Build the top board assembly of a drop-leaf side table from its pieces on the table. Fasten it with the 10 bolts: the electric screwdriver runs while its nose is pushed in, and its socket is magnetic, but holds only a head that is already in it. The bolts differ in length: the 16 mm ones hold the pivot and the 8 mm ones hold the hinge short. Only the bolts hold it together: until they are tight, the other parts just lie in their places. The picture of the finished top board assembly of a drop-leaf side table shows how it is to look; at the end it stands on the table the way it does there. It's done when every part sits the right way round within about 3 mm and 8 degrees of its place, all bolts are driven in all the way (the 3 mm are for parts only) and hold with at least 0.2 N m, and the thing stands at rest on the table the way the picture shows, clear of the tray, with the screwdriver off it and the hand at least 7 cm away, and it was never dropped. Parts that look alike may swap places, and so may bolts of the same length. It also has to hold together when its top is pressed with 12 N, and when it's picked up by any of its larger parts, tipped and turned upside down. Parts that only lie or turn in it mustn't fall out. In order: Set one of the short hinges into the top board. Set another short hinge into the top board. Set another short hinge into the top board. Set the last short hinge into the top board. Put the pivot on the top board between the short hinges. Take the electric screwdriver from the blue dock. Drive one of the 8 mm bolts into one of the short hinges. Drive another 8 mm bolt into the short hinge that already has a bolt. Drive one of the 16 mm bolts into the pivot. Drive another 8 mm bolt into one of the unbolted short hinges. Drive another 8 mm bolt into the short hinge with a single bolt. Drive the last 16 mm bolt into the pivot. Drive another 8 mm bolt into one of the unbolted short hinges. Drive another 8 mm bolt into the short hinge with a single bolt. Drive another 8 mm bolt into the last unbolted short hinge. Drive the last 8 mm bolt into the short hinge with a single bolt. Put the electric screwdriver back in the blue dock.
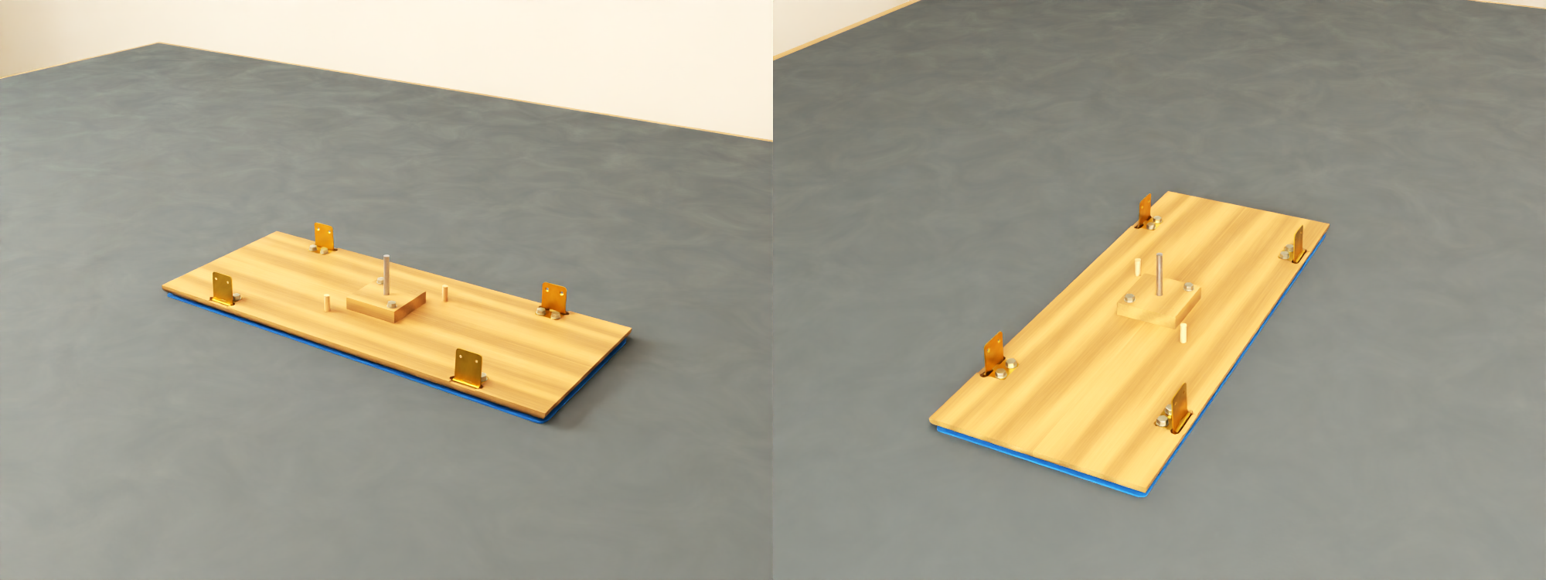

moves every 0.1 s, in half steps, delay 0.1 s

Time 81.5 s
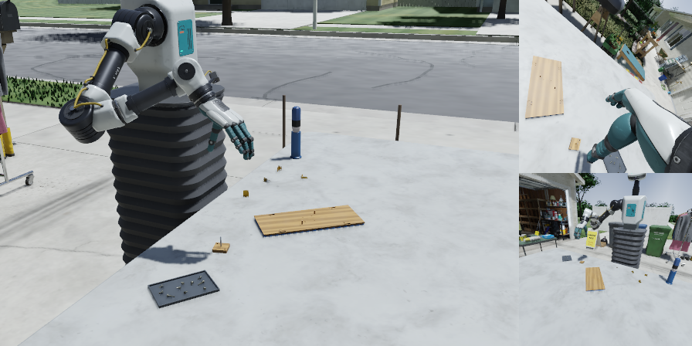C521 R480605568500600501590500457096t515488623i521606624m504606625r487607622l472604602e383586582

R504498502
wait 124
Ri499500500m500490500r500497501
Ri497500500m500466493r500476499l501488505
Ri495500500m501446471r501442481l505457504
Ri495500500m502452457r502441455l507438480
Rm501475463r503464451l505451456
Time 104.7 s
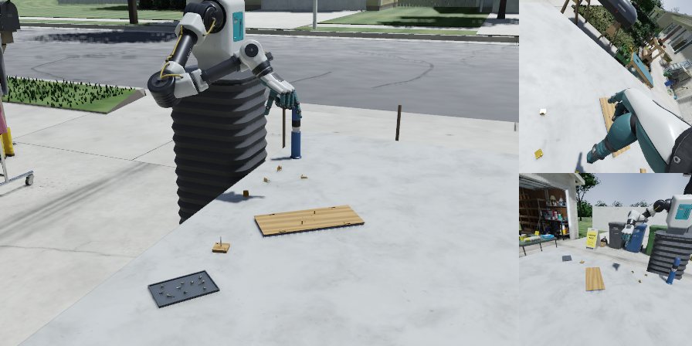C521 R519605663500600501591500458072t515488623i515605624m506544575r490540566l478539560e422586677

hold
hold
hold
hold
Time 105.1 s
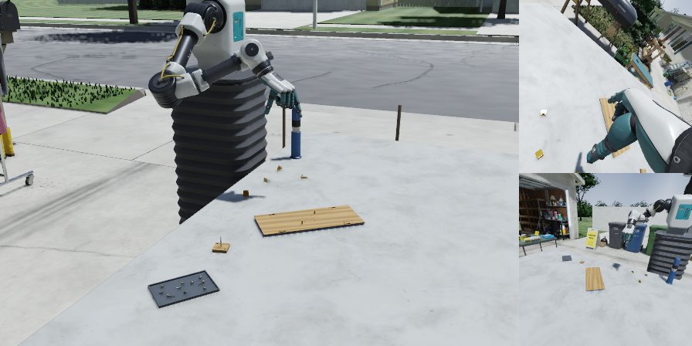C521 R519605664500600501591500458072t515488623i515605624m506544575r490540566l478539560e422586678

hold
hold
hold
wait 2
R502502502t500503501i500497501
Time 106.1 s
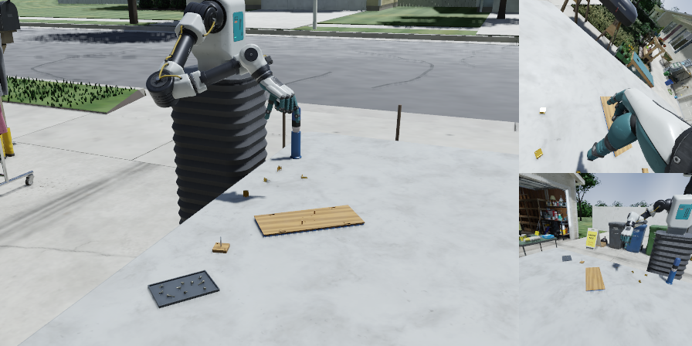C521 R518611661501600502590500456064t515492624i515600625m506544575r490540566l478539560e418585679

R477578475502504498500t500522503i501476502m500500497r500500497l500500497
R469580475500504498500t500523503i501475501l501500497
R463580479t501532499i502470496m500500497r500500497l501501497
R457578482t500490497i499509498m501500500r500500499l501500500
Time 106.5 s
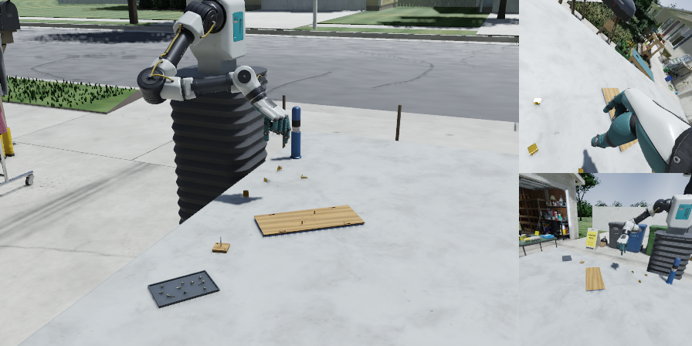C521 R511629656502600503589500454023t515519627i516570626m506544571r490540563l479540556e409582681

R451574482t500486497i499519499m500500502r500500502l500499503
R445572484498500500500t499500498i498503500r500500502l500499503
R440570488498498502500t500501499i500502500m500500502r500500502
R438566492t500502499i500499500r500500502l500500501
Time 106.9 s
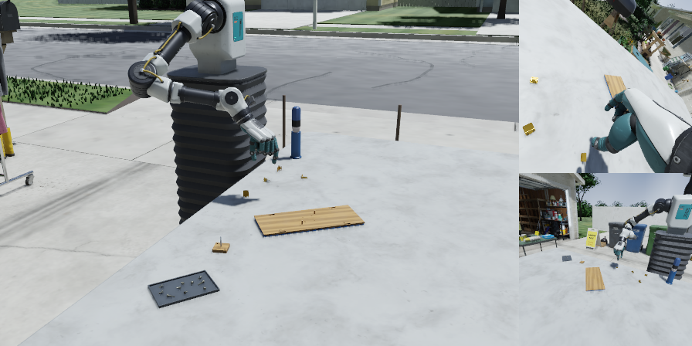C521 R499644652501600502589500455031t515515625i515578626m506544573r490540565l479539559e401577683

R440558494498496502500
R446550498498496502500t500501500i500498500
R460534499498496502500t500502500
R474520501
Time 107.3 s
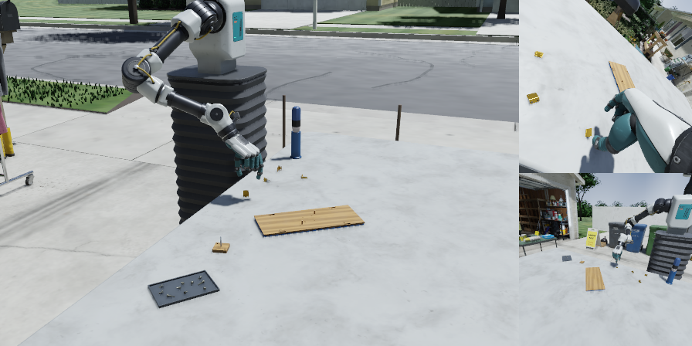C521 R488655651500600501590500457034t515513624i515580626m506544574r490540566l479539560e396574685

R488508500
hold
hold
hold
hold
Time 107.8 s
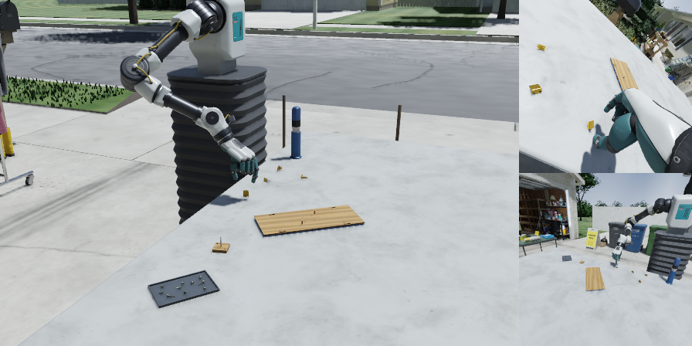C521 R486656651500600501590500457033t515514624i515579626m506544574r490540566l479539560e396574686

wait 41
Rt500502500i500497500
R502500502500504500500t500503500
R502502502500512500500t500508500i501492499m500500498r500501498l500501498
R504502502500522500500t500511499i501489498m500500497r500500497l501500497
R502502502500528500500t500511498i501489498m500500497r500500497l501501497
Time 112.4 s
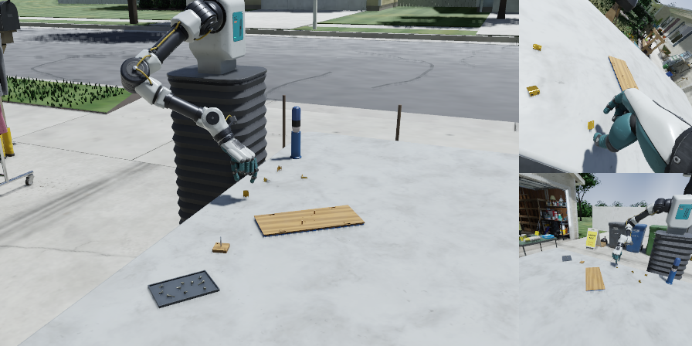C521 R486657651500600501587500450021t515521624i516571625m506544572r490540564l479539558e396577689

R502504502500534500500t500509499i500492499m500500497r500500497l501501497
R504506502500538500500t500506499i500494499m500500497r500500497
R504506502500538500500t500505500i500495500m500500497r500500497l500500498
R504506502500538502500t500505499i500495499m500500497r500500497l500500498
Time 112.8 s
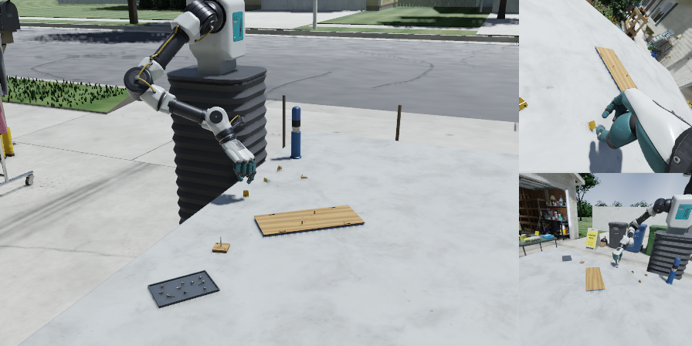C521 R486659651501600501571500429007t515531623i516562624m507544568r491540561l479540555e397587698

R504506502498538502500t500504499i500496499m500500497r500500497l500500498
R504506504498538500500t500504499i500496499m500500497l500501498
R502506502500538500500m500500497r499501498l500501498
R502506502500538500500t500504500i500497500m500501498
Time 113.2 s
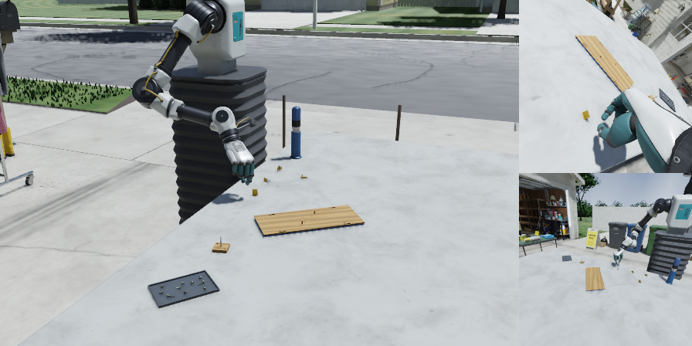C521 R487660652501600501549500413000t516535622i516557623m507544564r490540558l479541552e402596707

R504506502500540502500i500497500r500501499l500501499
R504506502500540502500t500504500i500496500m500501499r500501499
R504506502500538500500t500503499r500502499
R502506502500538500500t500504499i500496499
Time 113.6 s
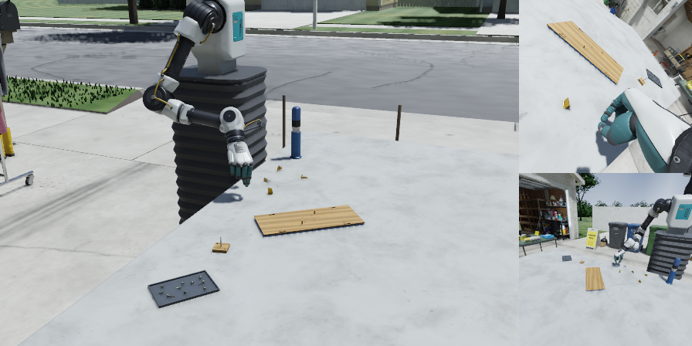C521 R487662652501600501522501402000t516539622i517553623m507545563r490542556l478542551e410604714

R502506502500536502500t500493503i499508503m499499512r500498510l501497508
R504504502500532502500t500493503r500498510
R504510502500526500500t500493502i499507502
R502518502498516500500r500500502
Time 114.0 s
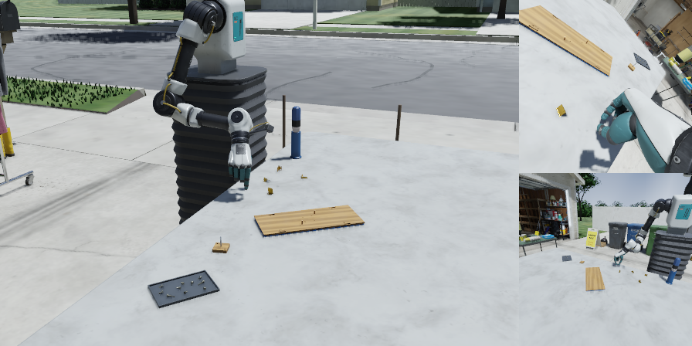C521 R487664652501600501498501400004t516533624i516561626m506544574r490540566l479539559e418609719

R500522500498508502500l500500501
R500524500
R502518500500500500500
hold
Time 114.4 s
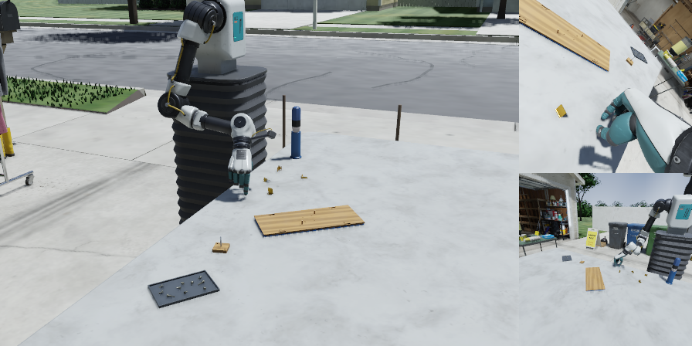C521 R487669652500600501495501400006t516532624i516561626m506544574r490540566l479539560e421610721

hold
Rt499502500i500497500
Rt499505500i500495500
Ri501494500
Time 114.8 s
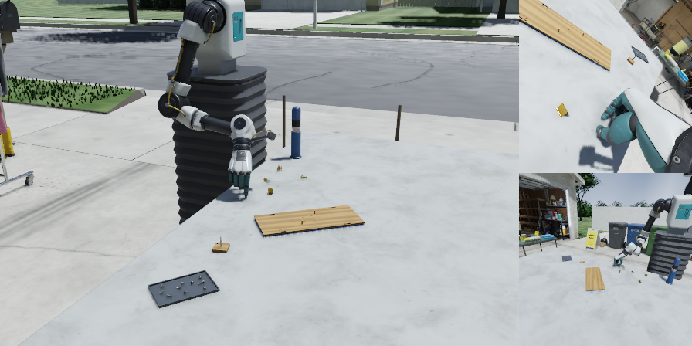C521 R487669652501600501495501400002t515534624i516559626m506544574r490540566l479539560e421610721

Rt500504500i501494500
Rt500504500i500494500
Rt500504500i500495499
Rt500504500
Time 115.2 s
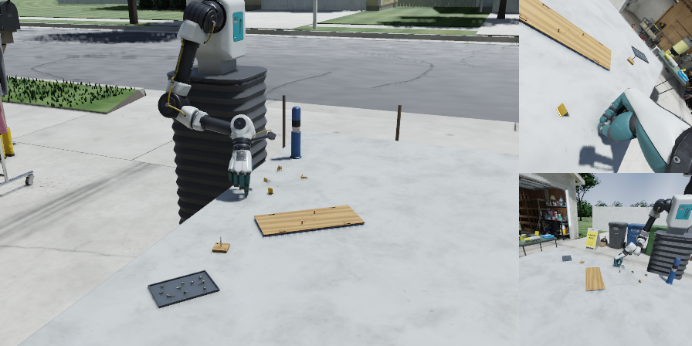C521 R487669652501600501495501400000t515539624i516552626m506544574r490540566l479539560e421610721

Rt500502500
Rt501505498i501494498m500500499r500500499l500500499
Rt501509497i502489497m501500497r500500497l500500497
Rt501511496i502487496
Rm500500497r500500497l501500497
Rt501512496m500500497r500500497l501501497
